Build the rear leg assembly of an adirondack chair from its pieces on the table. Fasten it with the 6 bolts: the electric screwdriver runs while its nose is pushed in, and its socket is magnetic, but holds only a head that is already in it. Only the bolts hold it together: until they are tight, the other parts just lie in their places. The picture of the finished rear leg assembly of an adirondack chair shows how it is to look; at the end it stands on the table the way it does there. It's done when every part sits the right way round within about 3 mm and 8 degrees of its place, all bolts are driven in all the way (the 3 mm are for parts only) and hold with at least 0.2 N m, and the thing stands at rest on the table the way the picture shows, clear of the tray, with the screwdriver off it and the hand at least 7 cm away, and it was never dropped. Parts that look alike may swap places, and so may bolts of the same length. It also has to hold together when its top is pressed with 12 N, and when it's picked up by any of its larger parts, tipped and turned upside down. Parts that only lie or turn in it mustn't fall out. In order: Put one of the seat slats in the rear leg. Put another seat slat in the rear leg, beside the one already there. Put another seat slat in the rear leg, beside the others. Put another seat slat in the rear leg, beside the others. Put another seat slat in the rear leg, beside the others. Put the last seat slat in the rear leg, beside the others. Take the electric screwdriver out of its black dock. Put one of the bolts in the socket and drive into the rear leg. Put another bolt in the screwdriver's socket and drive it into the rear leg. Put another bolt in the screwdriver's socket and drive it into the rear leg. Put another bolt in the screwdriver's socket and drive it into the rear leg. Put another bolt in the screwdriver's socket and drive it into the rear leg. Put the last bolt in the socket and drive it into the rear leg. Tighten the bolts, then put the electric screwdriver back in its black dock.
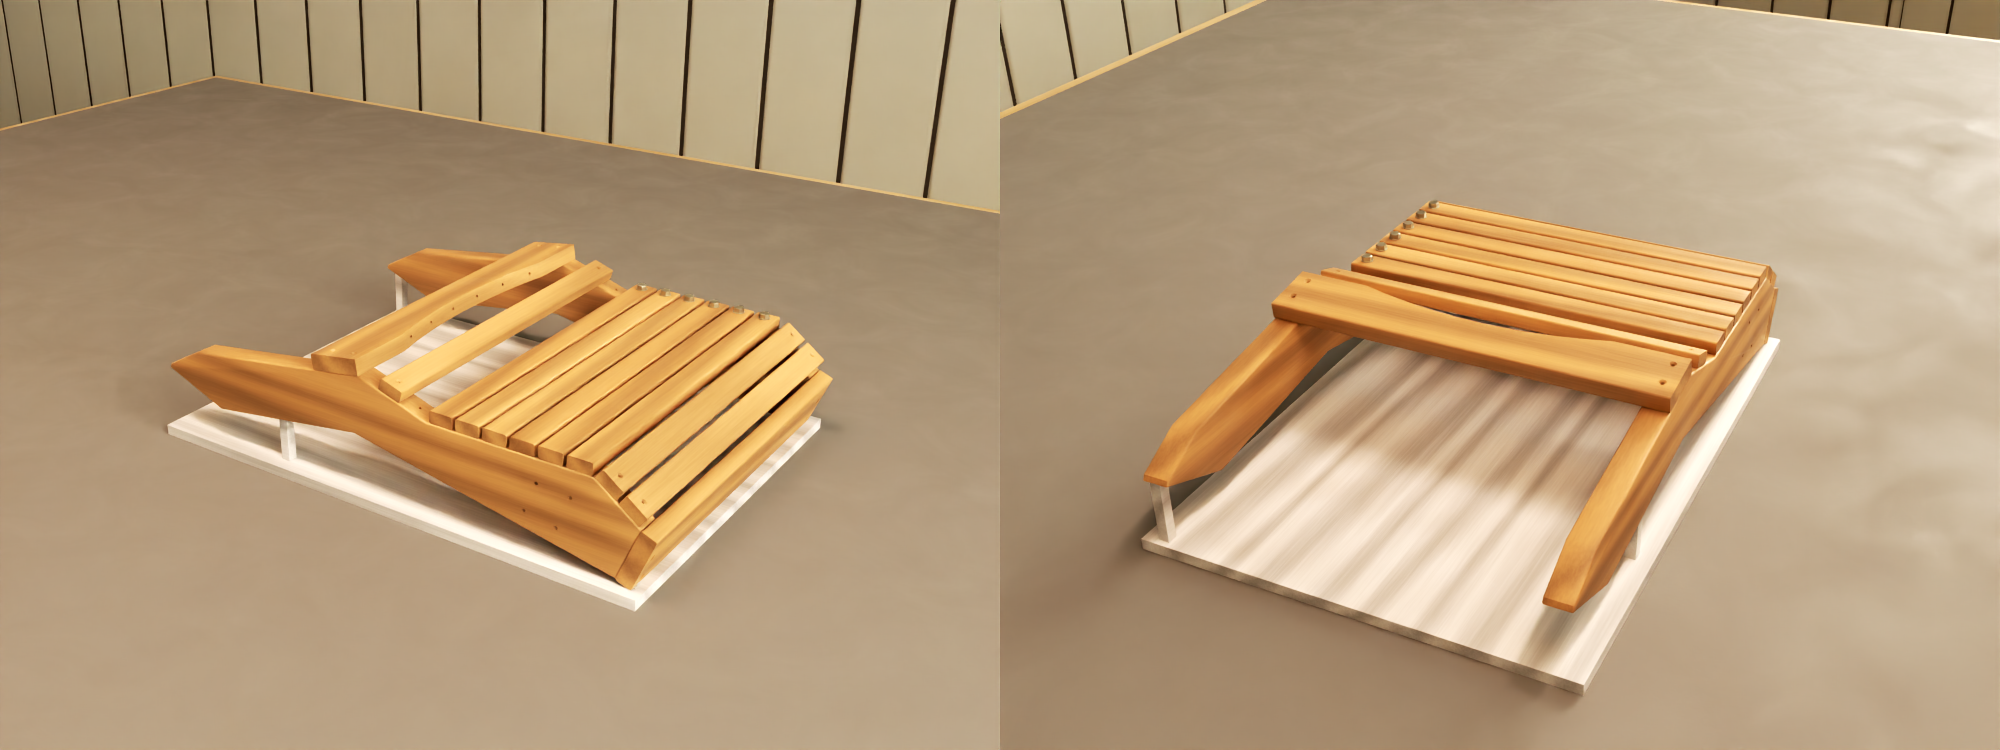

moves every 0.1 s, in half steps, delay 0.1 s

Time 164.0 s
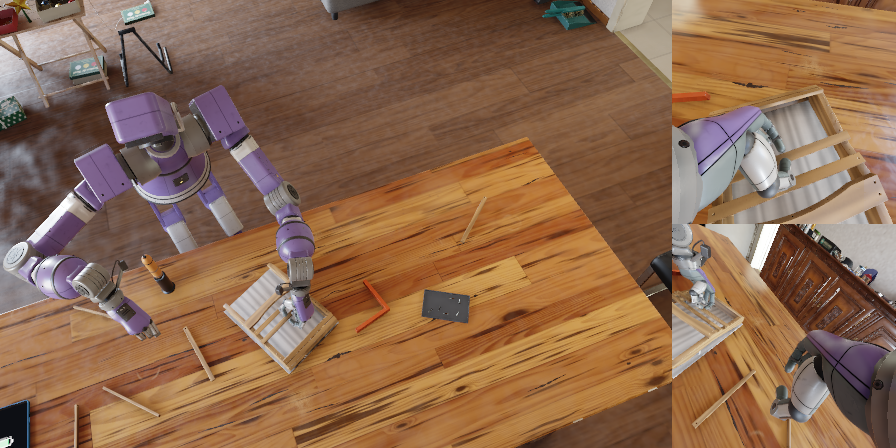C557 R345842382500600500576500435014t518527607i517567608m506544574r490540566e260816423 L433893408437577502438448558007t518469607i518440608m507455563r490457556e430853495

Lt500500499m500501506r500502507
Lm500500506r500503507
Lm500500506r500501505
Lm500500505r500500504
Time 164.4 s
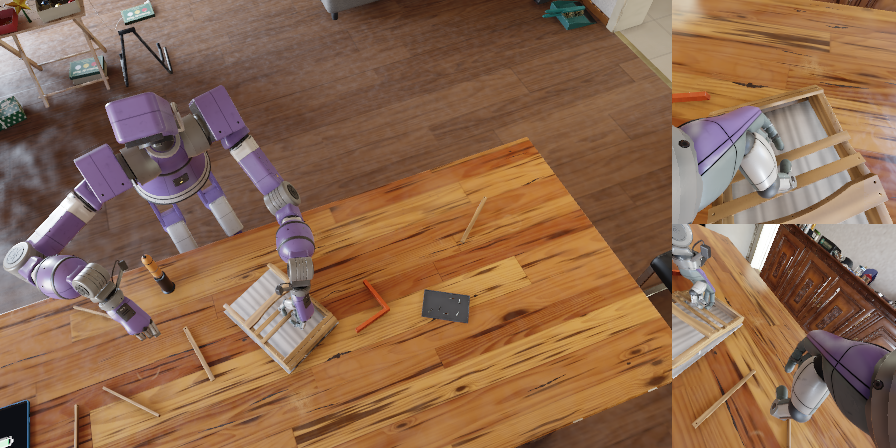C557 R345842382500600500576500435014t518527607i517567608m506544574r490540566e260816423 L433893408437577502438448558009t518470607i518437608m507456568r490459562e430853495

Lm500500502
Lm500500502
hold
hold
hold
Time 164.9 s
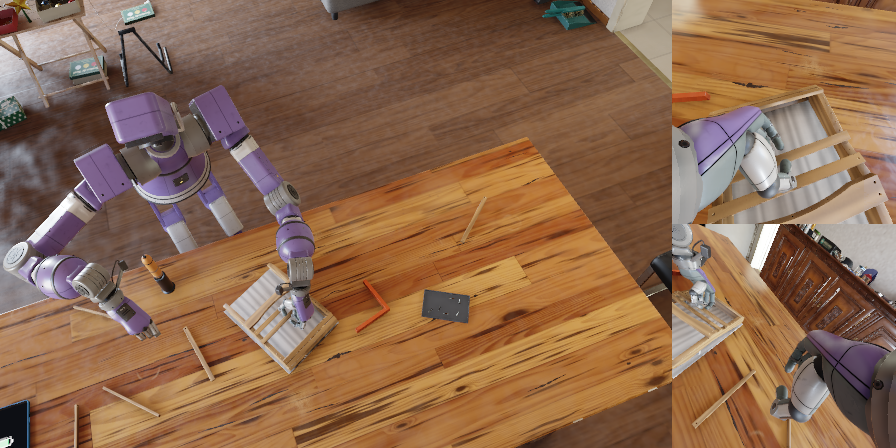C557 R345842382500600500576500435014t518527607i517567608m506544574r490540566e260816423 L433893408437577502438448558009t518470607i518437608m507456574r490459566e430853495

hold
L503498500
L507490499
L514484498t499503500i499497500
L516482494496500496500
L518482487492500491500i500497500
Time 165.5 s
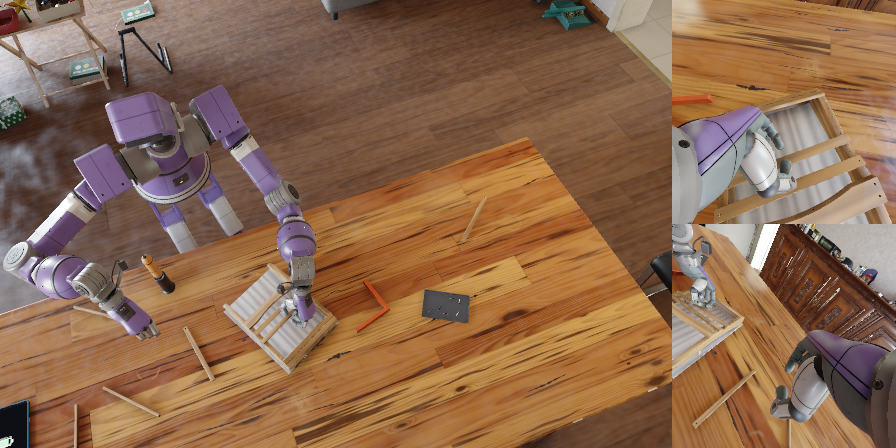C557 R346842382500600500576500435014t518527607i517567608m506544574r490540566e260816423 L435891407437578501437449558012t517472607i517435608m507456574r490459566e431852494

L523480477487500485500
L527476470481500479500
L530474468479500476500
L529476469479498479500
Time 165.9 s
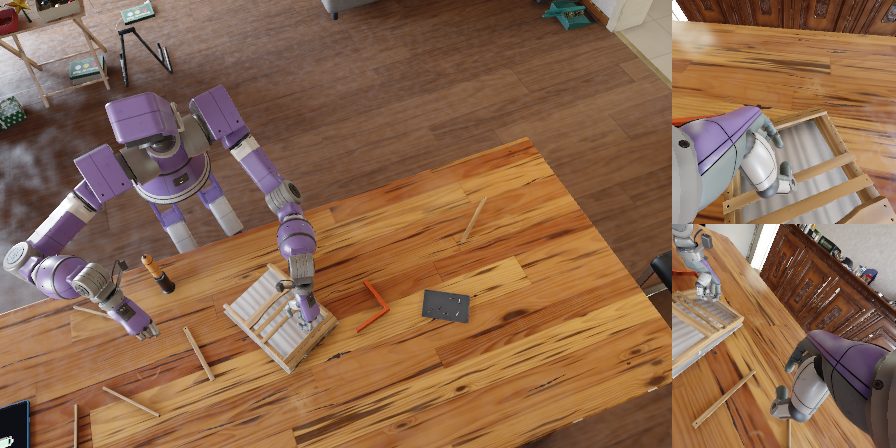C557 R345842382500600500576500435014t518527607i517567608m506544574r490540566e260816423 L441886402448585492432465564013t517473607i518433608m507456574r490459566e432851494

L524480473483498483500
L518486481488500487500
L509492489493500493500
hold
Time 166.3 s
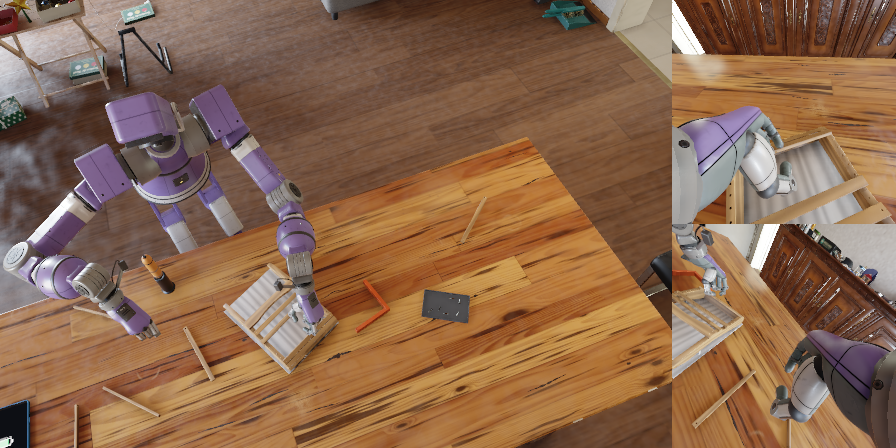C557 R345842382500600500576500435014t518527607i517567608m506544574r490540566e260816423 L445883397456589484429477566013t517473607i518433608m507456574r490459566e433850494

hold
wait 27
Lt500498498i499503503
Lt500494495i499506511
Lt502487485i499515516
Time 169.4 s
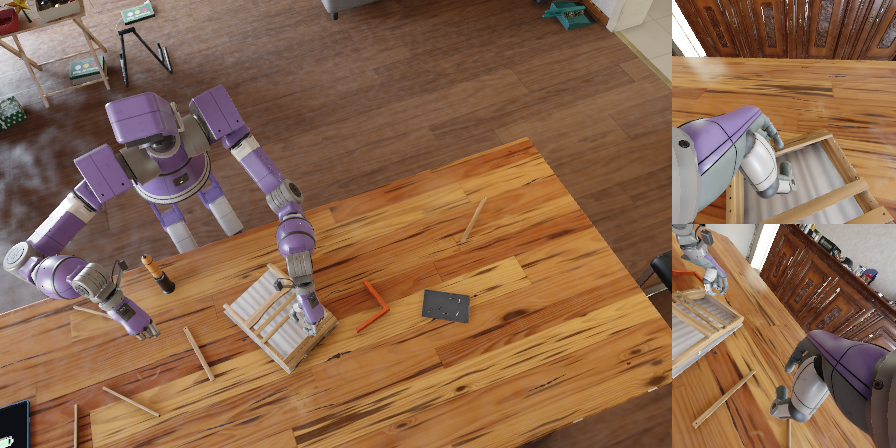C557 R345842382500600500576500435014t518527607i517567608m506544574r490540566e260816423 L445883397457589483428477566011t517471605i517435612m507456574r490459566e433850494

Lt503485480i500515513
Lt503489481i501514505
Lt502495488
Lt501498493
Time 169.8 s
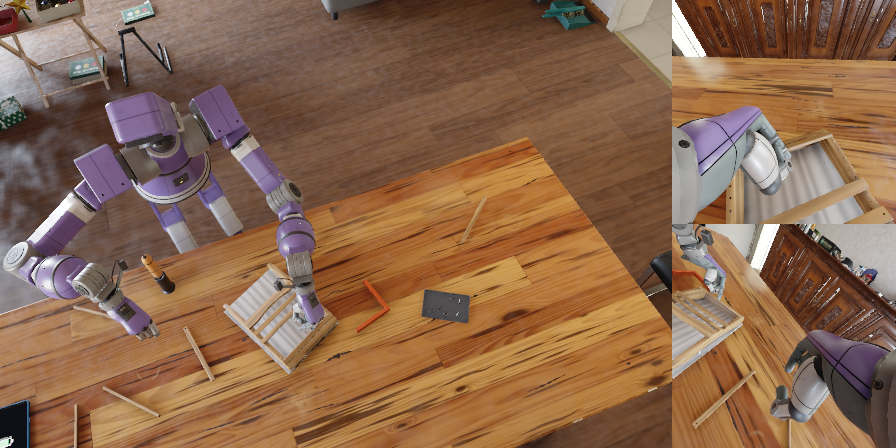C557 R345842382500600500576500435014t518527607i517567608m506544574r490540566e260816423 L445883397457589483428477566000t520456584i517451625m507456574r490459566e433850494

hold
hold
hold
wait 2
L478500493500498494500
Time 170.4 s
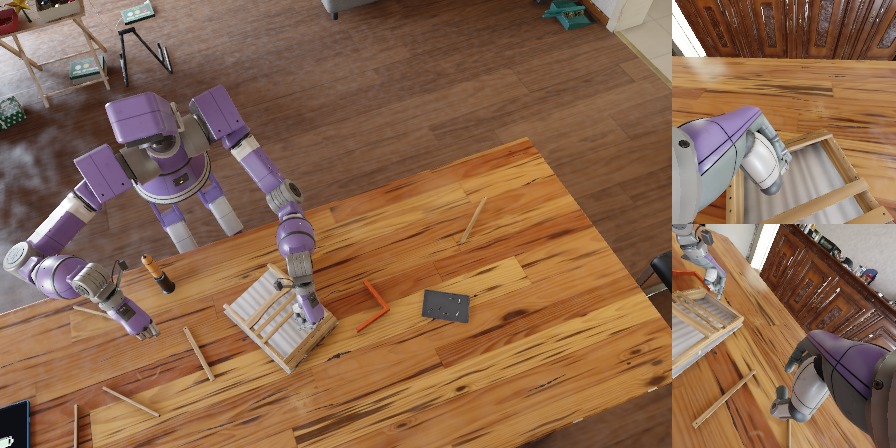C557 R345842382500600500576500435014t518527607i517567608m506544574r490540566e260816423 L445883397457589483428477566000t521456580i517452625m507456574r490459566e433850494

L443498481498492486500
L415496471497490479500
L407498468496490477500
L413498468497490479500
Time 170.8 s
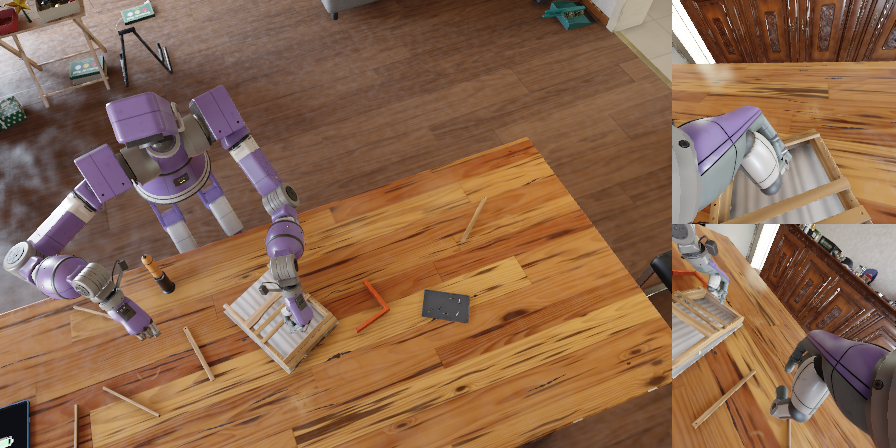C557 R346842382500600500576500435014t518527607i517567608m506544574r490540566e260816423 L436883394465592481424484563000t521456580i517452625m507456574r490459566e428853492

L420502470497490481500
L442506477498492486500
L472516490
L496516498500500497500
